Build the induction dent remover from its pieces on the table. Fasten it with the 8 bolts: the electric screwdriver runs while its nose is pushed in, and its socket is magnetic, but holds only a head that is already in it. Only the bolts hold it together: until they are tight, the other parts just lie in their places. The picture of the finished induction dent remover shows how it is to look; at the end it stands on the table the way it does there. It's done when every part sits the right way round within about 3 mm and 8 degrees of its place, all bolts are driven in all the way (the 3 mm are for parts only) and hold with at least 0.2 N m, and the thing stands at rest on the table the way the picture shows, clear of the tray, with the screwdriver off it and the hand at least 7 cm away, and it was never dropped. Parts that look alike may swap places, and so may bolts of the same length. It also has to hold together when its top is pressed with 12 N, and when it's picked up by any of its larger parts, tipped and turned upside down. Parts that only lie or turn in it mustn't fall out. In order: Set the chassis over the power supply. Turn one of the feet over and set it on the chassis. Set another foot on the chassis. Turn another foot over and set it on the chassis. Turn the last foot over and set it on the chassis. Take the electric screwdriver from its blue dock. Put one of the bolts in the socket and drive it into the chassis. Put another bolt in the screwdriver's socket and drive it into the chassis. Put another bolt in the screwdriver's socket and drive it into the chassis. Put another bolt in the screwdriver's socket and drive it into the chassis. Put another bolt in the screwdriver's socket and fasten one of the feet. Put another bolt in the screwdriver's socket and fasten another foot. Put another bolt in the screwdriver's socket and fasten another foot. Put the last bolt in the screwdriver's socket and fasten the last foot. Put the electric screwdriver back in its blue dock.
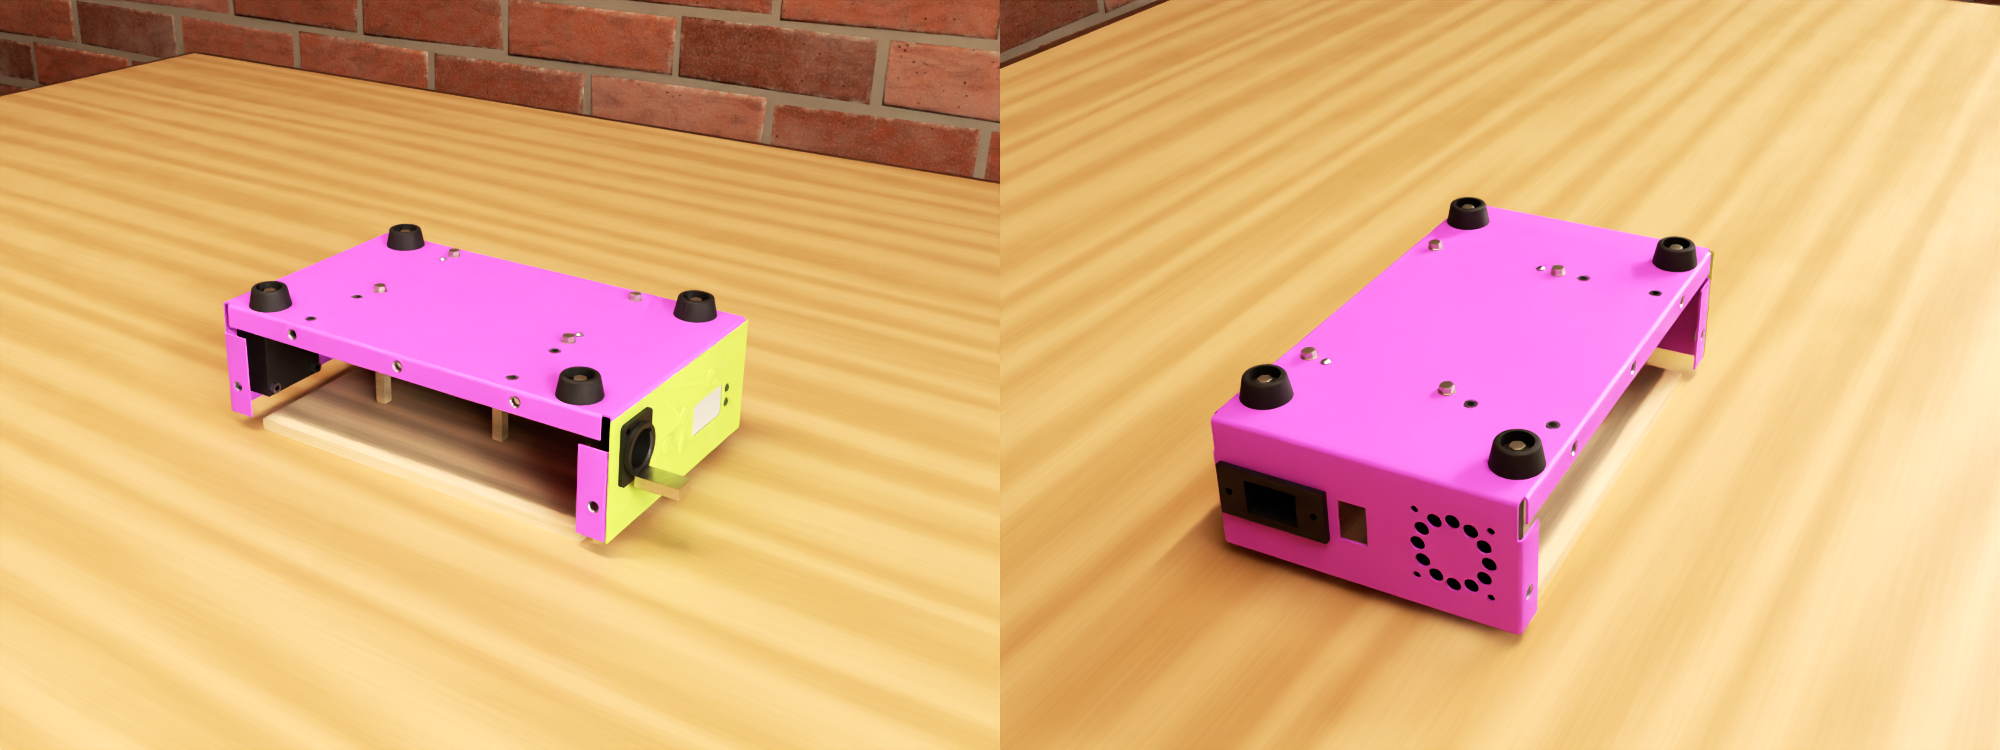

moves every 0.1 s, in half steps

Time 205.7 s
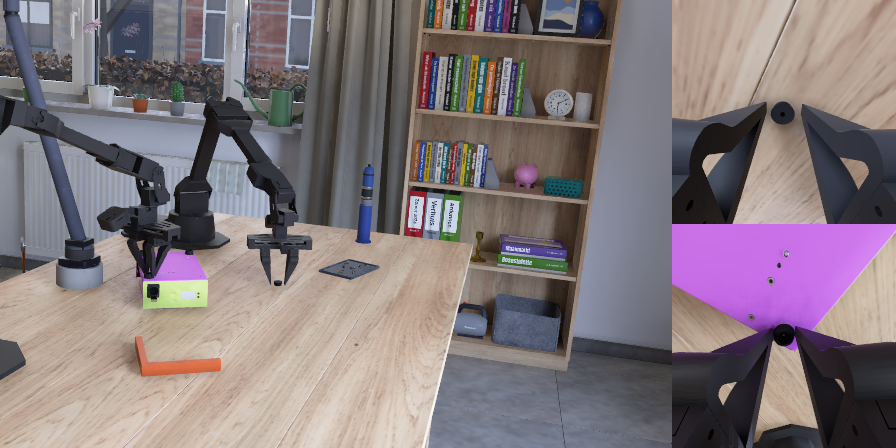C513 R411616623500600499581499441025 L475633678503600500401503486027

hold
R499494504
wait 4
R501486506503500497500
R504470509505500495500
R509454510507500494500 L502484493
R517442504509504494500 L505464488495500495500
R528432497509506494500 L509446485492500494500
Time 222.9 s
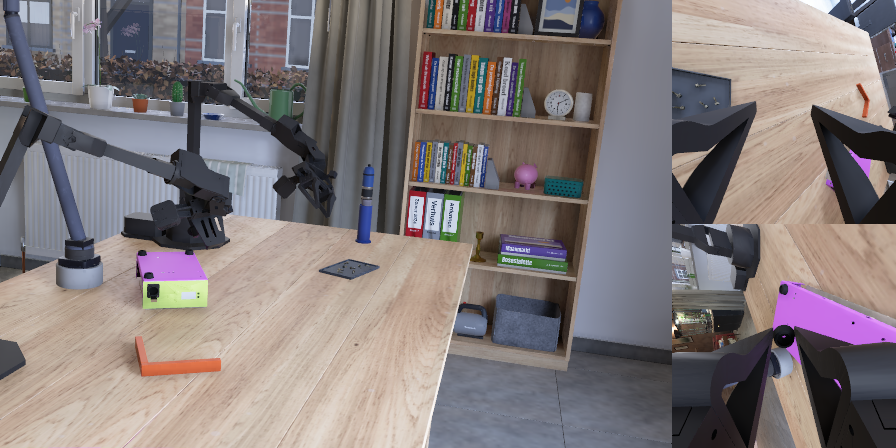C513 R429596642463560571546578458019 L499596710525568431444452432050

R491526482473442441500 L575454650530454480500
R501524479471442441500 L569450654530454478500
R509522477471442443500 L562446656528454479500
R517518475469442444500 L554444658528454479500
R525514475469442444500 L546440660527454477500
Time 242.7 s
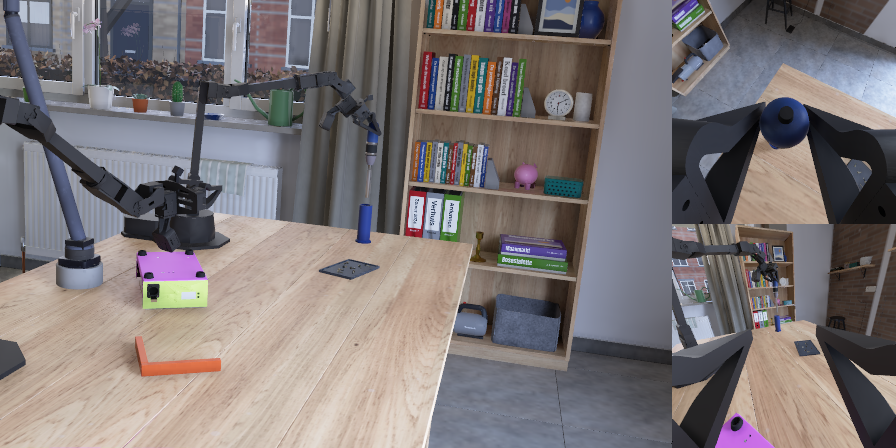C513 R439574654561494579580502439058 L535552798570570516517505402034

L505428379503526489500
L500444360503530489500
L493454347501534487500
L485458341501534487500
L479462340499536488500
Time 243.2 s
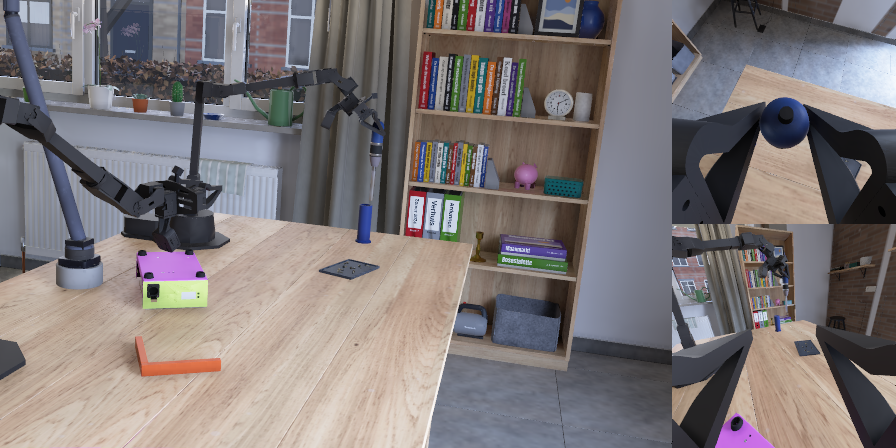C513 R439574654561494579580502439058 L536550771571570501496506400034

L475464341499536488500
L468464345499534488500
L462464349499536488500
L454464349497536488500
L449464352497536488500
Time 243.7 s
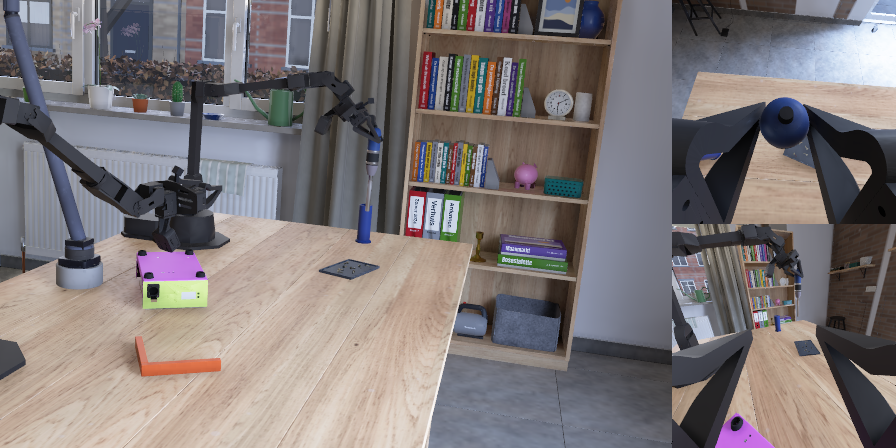C513 R439574654561494579580502439058 L532552740569570484472505404034

L439464356497536488500
L430464361497536488500
L422464363495536489500
L417466366495536489500
L411466368493536489500
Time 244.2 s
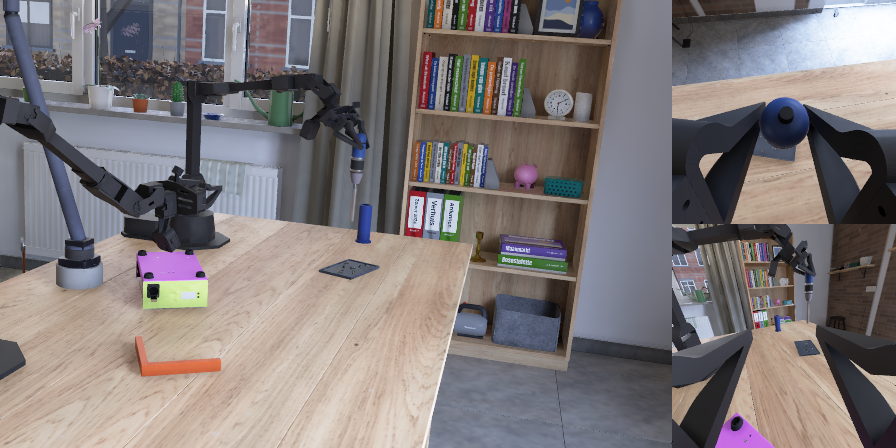C513 R439574654561494579580502439058 L520554712564570468450506413034

L406468373493536489500
L402470378493538489500
L397470384494538491500
L390470389494538491500
L383468395492536492500
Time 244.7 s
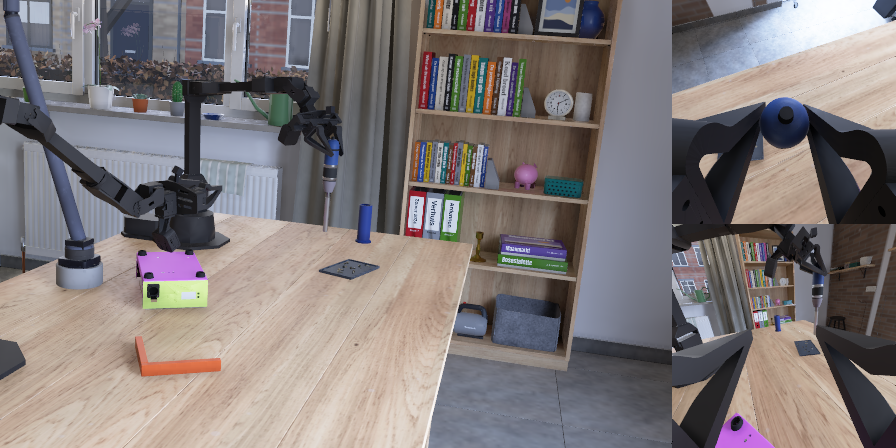C513 R439574654561494579580502439058 L502557688554570453431506428034

L372468400492538492500
L367466405492538492500
L364468410492538492500
L362468417492538492500
L360470426490538492500
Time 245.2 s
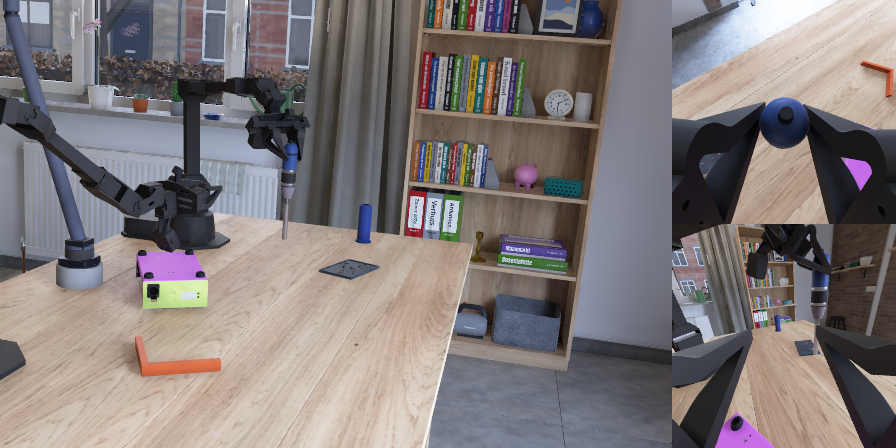C513 R439574654561494579580502439058 L477558669541570441415506448034

L358470434490536494500
L356470443490536494500
L360470452491534496500
L375468463489530497500
L401466473489524497500
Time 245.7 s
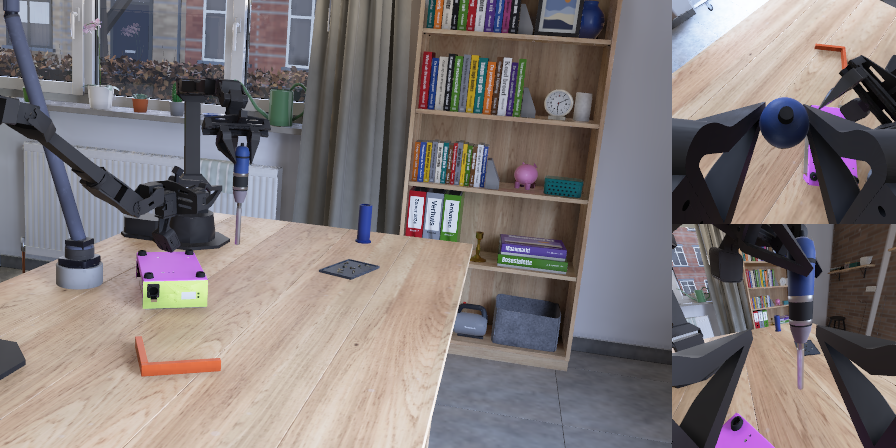C513 R439574654560494579580502439058 L451560657526570434405506469034

L428464485489518497500
L451462494
L471462499
hold
hold
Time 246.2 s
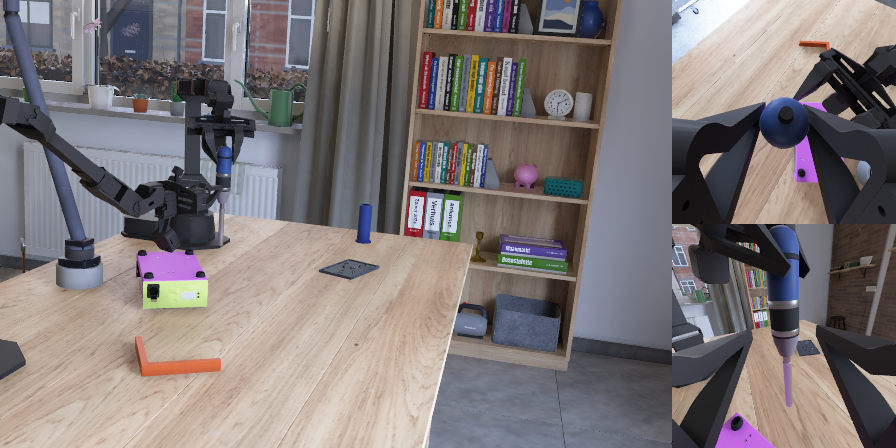C513 R439574654560494579580502439058 L443561655522570432403506475034

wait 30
R501476506
R507474511
R515470519
R523466527
R535464533507500496500
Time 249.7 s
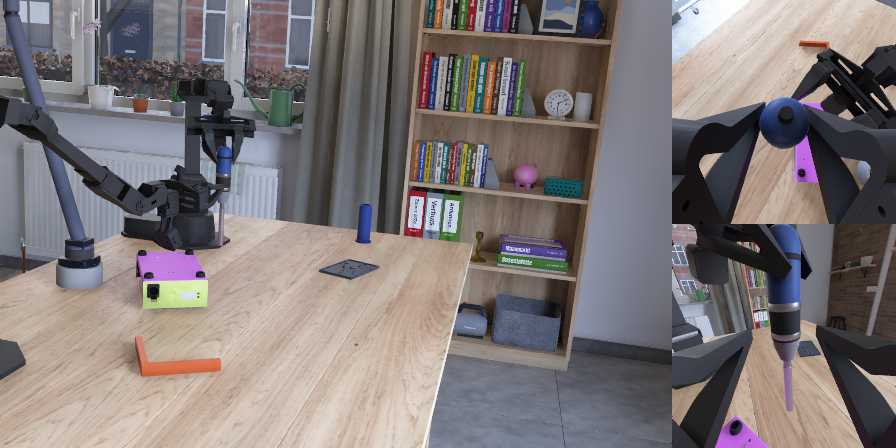C513 R440573657560494580580501440058 L443561655522570432403506475034

R542464537507502496500
R547464538
R544464534
R536464528507502494500
R526464520
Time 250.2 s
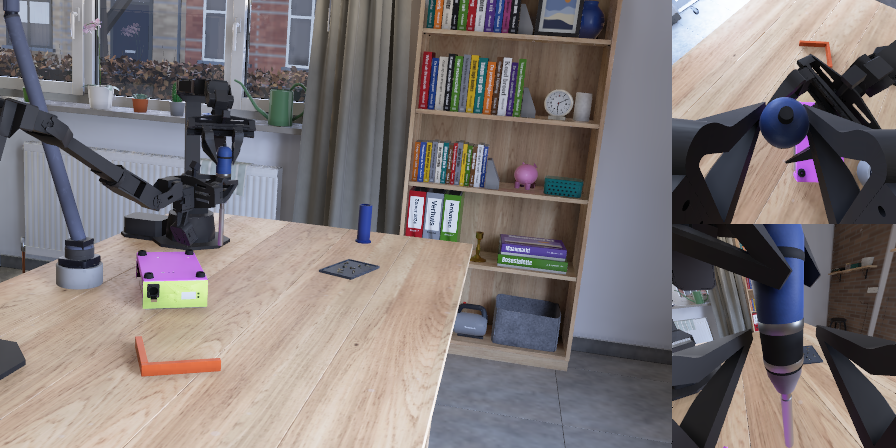C513 R446571664561493579580502439058 L443561655522570432403506475034

R517466512
R512468507
hold
hold
hold
R506472499
